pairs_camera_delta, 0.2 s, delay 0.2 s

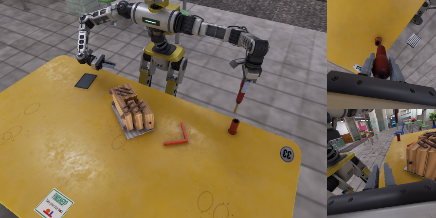R -319 -275 1417, 97 24 -7, -22 71 -66, 14. L 371 -102 1041, -3 67 74, 14 -73 67, 34. Base. Camera 1008, 0 -68 -73

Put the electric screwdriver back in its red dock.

R: position x=+0 y=+0 z=+0 | L: position x=+22 y=+14 z=-3 rotation rx=-1.1 ry=+0.1 rz=+0.0 grip=-34 | base forward=+0 left=+0 turn_left=+0.0
